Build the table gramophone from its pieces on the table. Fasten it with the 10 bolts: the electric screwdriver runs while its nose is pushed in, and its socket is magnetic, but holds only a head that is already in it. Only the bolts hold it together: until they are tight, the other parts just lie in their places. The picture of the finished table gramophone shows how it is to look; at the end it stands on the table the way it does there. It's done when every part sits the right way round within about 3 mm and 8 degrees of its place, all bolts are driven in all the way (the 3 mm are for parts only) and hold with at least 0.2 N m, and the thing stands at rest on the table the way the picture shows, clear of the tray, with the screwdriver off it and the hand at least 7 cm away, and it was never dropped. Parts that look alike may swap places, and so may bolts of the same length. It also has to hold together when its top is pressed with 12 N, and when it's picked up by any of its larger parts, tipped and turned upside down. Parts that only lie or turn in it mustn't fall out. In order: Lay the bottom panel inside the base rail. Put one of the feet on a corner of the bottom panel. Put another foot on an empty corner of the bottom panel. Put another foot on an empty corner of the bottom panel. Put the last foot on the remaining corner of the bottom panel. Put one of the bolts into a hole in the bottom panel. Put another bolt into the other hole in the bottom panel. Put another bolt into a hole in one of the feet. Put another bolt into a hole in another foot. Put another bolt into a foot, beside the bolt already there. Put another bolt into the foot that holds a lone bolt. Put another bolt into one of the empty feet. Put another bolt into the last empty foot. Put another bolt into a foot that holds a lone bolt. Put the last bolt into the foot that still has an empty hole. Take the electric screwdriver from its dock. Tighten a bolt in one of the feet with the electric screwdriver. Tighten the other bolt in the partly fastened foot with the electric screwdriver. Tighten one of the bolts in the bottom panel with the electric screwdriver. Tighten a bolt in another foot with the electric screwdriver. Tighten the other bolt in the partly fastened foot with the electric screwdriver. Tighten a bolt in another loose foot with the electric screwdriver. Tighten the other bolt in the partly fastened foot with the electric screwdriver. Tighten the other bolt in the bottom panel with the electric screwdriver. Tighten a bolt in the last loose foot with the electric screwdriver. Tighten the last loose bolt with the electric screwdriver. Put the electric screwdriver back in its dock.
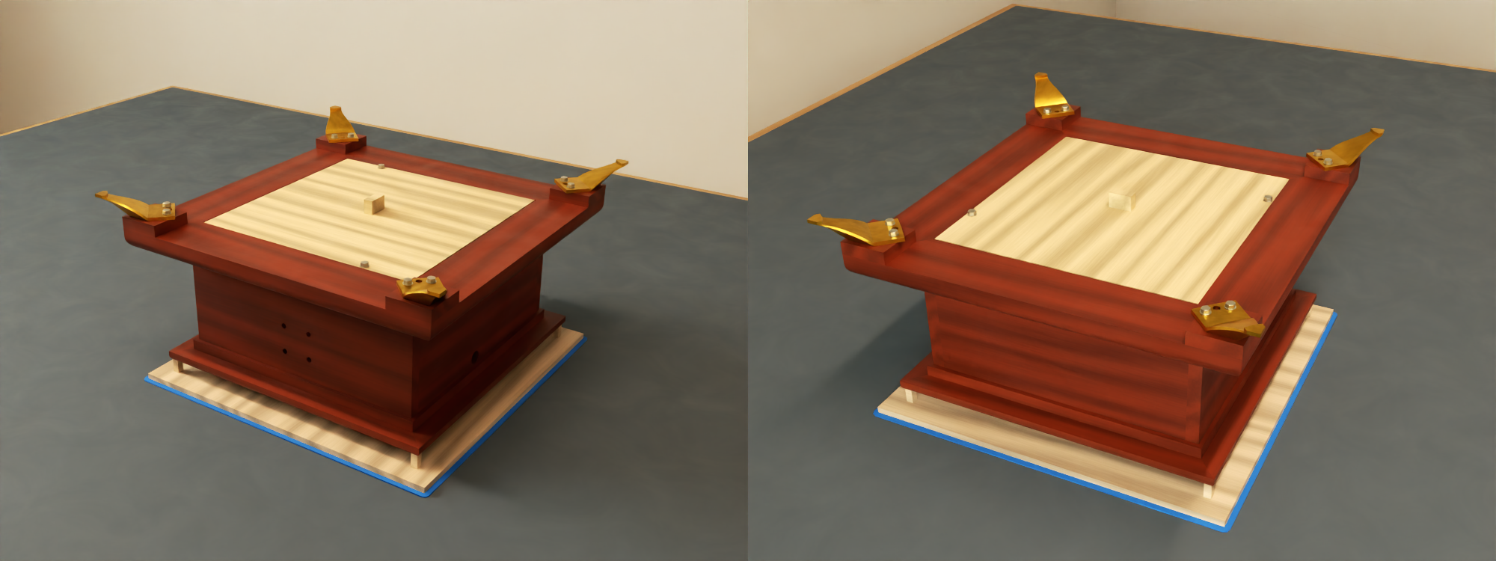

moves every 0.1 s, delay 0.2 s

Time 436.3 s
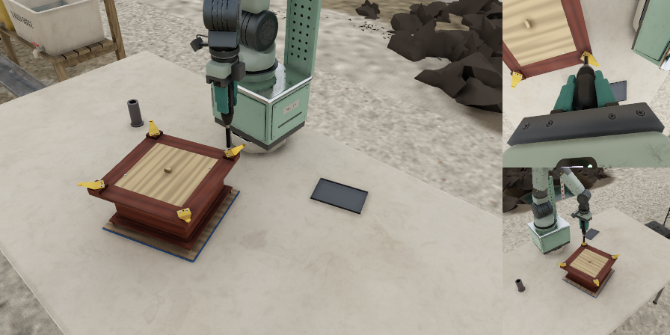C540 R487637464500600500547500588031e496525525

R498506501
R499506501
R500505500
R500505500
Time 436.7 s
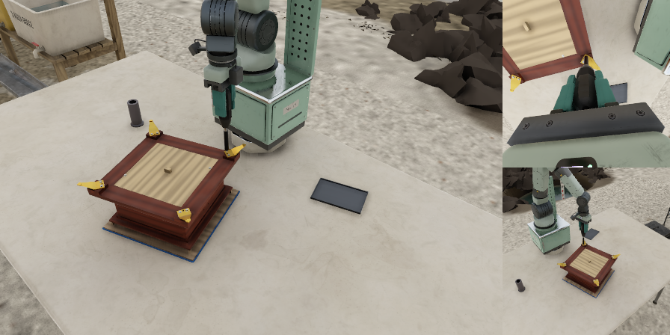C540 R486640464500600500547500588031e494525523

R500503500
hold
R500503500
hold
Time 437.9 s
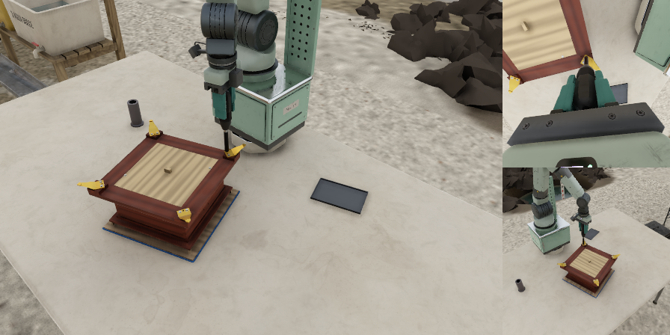C540 R486641464500600500547500588031e493525522

R500503500
R500504500
hold
hold
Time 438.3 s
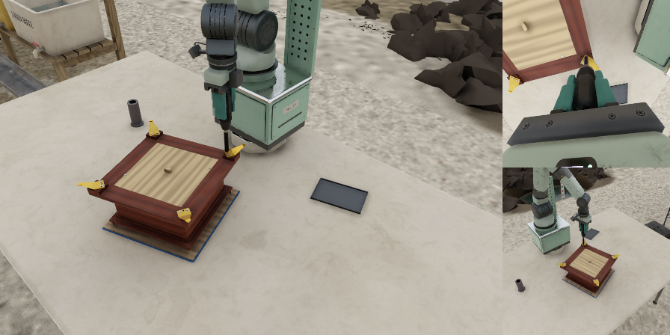C540 R486641464500600500547499588031e493525522

hold
hold
R500503501
hold
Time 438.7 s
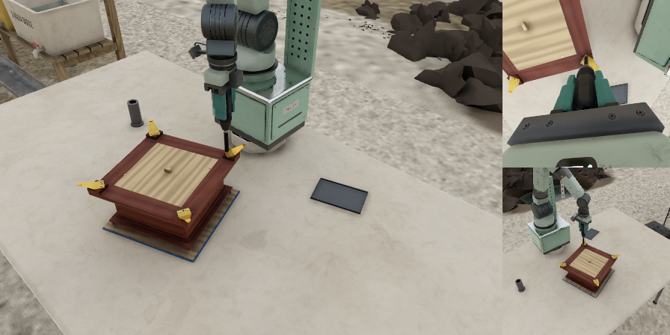C540 R486641464500600500547499588031e493525522

R500504500
hold
R500503500
hold
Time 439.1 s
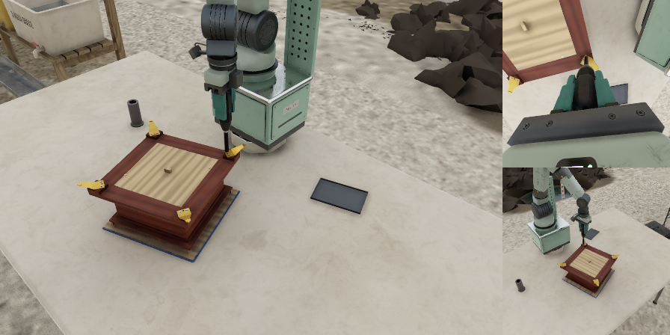C540 R486642464500600500547500588031e493525521

hold
hold
hold
R500504501
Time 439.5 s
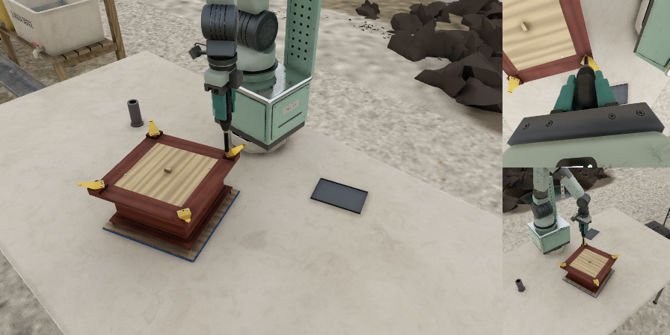C540 R486642464500600500547500588031e493525521

hold
R500503500
hold
hold
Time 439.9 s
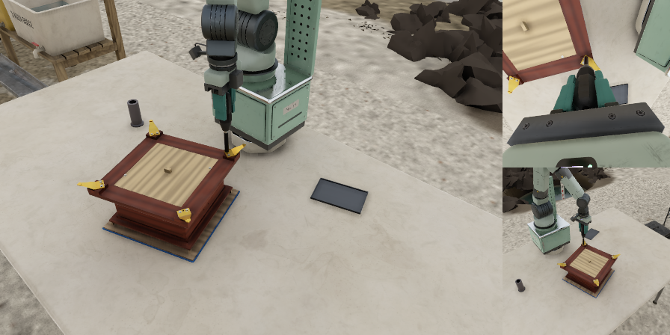C540 R486642464500600500547500588031e493525521

hold
R500504501
hold
R500503500
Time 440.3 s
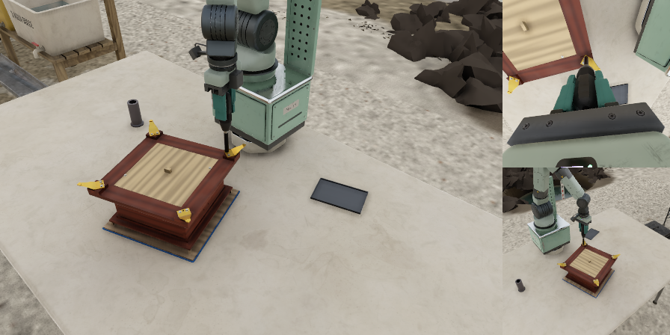C540 R486642464500600500547500588031e493525521

R500503500
hold
hold
R500504500
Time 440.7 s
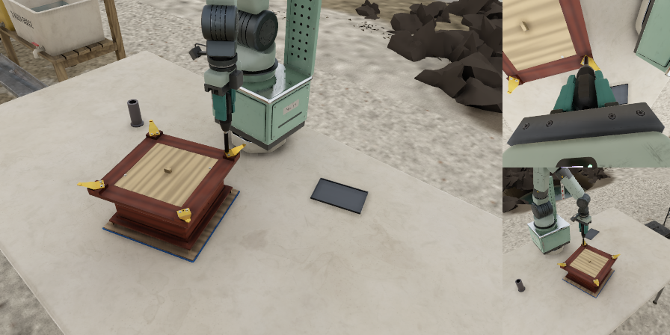C540 R486642464500600500547500588031e493525521

hold
hold
R500503500
hold
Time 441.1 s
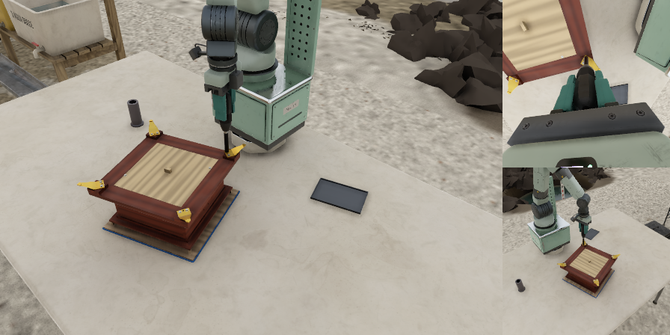C540 R486642464500600500547500588031e493526521

hold
hold
hold
hold
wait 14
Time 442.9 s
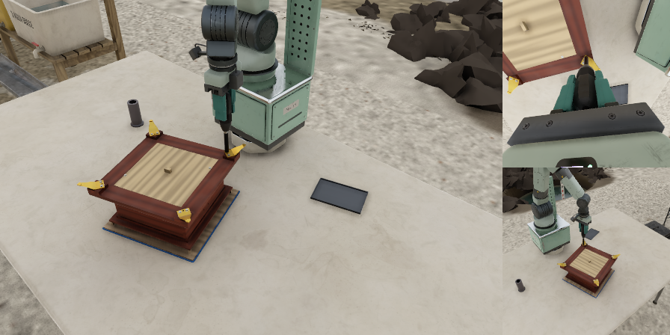C540 R486642464500600500547500588031e493526521

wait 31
R500502501
R500500501
R500498500
R500498500
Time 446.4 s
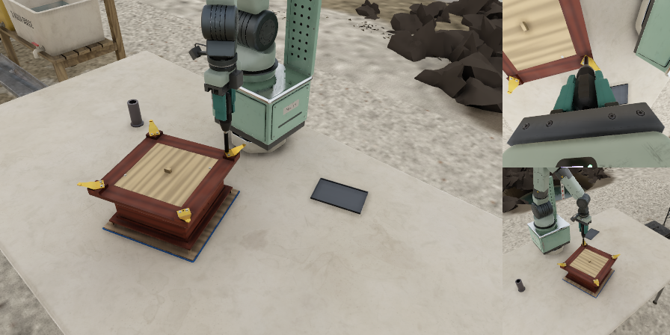C540 R486642464500600500547500588031e493525522

R500497501
R500493501
R494490507
R480494521
